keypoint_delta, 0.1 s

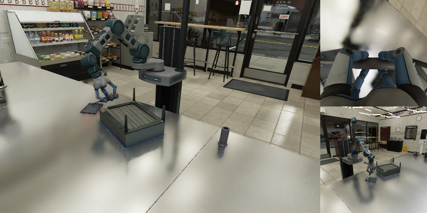R -299 524 1253, 40 91 8, 53 -16 -83, 42, tips 0 -31 156, 31 0 155, 0 30 155, -30 0 155. Base. Camera 1358, 2 41 91, 100 -5 0

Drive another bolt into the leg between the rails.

R500506501508498489493503514t500519493i468501483m502465479r533500481 B500500500
